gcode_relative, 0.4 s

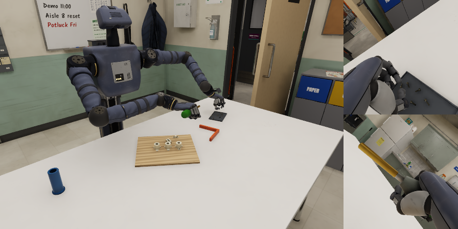R 585 132 163, 58 17 -80, 65 49 58, 0, tips 36 63 103, 20 35 73, 6 33 73, -9 28 69, -21 28 68. L 422 583 49, 18 6 -98, -10 -99 -8, 3, tips 17 -34 106, 18 -61 108, 6 -44 74, -10 -40 66, -21 -39 60. Camera 1186 -616 624, -66 63 -41, 69 73 0

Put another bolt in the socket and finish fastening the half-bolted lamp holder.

T1 M100 (middle) -0.6 0.1 -0.9
T2 G91 G1 X2.0 Y0.1 Z-3.4 A0.0 B0.0 C-1.0 S3.2
